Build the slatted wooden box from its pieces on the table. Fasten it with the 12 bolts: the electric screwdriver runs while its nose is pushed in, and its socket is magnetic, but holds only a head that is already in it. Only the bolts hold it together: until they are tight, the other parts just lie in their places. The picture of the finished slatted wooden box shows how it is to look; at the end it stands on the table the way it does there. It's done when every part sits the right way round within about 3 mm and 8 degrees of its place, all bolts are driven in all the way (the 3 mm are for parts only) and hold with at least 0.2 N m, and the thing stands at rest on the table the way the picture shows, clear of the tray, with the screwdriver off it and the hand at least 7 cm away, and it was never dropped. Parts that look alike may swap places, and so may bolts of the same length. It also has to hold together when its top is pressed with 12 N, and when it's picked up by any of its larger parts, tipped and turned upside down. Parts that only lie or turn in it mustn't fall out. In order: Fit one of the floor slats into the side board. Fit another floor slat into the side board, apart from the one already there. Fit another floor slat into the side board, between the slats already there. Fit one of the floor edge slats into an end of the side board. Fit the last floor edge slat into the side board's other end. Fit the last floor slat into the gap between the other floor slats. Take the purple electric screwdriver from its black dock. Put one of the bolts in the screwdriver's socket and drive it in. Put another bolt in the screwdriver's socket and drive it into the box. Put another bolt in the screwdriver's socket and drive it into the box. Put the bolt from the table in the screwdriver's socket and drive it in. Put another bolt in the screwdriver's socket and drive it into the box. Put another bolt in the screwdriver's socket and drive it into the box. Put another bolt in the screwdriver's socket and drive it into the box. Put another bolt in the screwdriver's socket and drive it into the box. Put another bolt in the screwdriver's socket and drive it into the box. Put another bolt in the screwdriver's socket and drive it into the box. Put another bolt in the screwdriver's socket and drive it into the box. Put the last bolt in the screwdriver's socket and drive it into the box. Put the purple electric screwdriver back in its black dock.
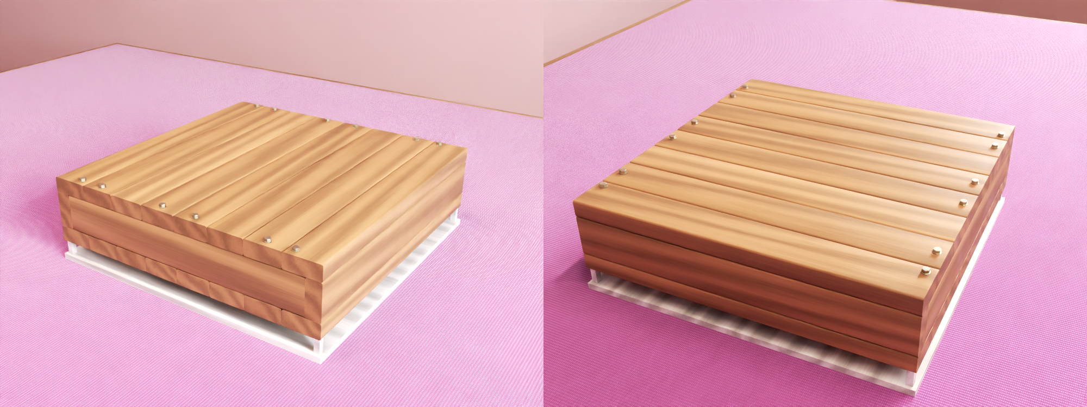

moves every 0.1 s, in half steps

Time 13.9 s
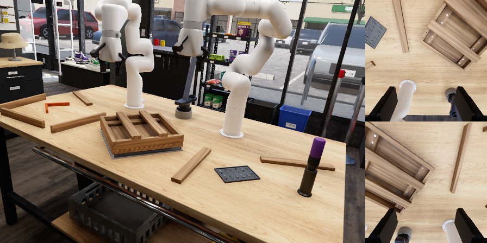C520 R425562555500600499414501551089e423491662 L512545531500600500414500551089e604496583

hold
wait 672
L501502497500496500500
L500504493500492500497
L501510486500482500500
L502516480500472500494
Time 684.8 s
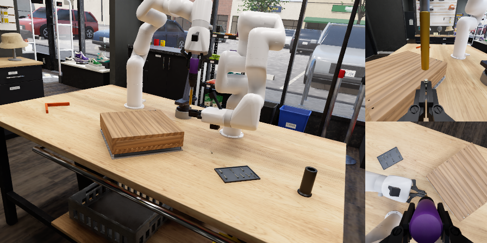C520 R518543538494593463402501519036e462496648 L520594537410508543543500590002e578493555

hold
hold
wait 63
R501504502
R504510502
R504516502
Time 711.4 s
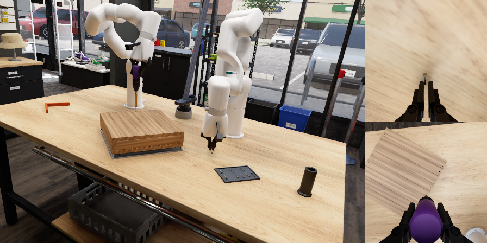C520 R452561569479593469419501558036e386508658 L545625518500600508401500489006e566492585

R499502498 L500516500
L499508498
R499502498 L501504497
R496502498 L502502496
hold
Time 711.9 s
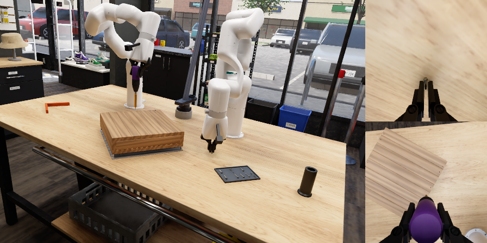C520 R451562568479593470419501558036e386508658 L545627518500600507401500489006e567491581

L501500497498500501500
R502498499 L501502497497500499500
R501500502 L502502499495500499500
R502500503 L500504500493500500500
hold
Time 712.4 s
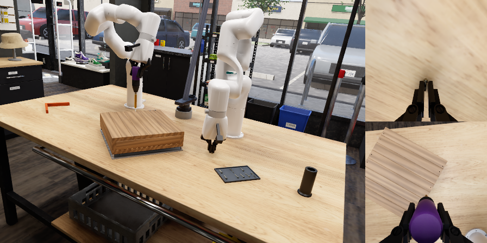C520 R452562569479593469419501558036e386508658 L545628517500600503401500489006e567491581

L501502502497500499500
L500500500497500499500
hold
L500500500
hold
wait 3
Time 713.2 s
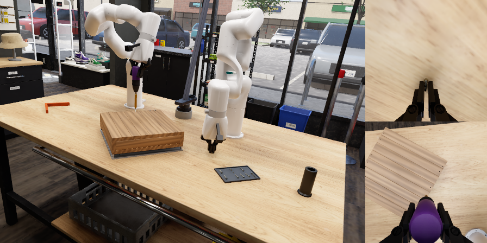C520 R452562569479593469419501558036e386508658 L545628517500600502401500489006e567491582

hold
R500500500
R500506500e495504496 L499502498
R501510502
R501510502
R501506502
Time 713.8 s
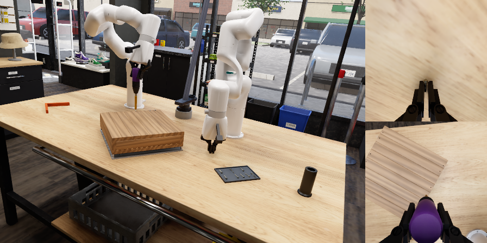C520 R452564569479593469419501558036e385509658 L545628517500600502401500489006e567491581

hold
hold
R500498500
hold
hold
hold
hold
hold
hold
L500502500
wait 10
L502500499
hold
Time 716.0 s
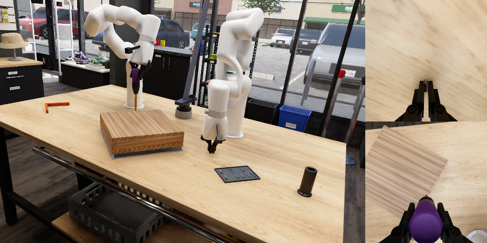C520 R452564569480593469419501558036e385509658 L545628517500600502401500489006e567491581

hold
hold
hold
hold
hold
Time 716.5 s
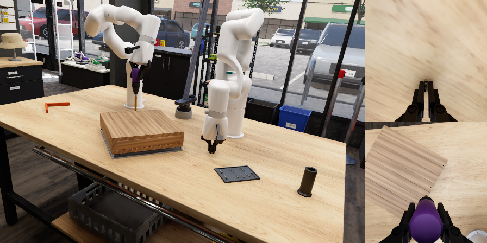C520 R452564569480593469419501558036e385509658 L545628517500600502401500489006e567491581

hold
hold
L500500500500500500494
hold
hold
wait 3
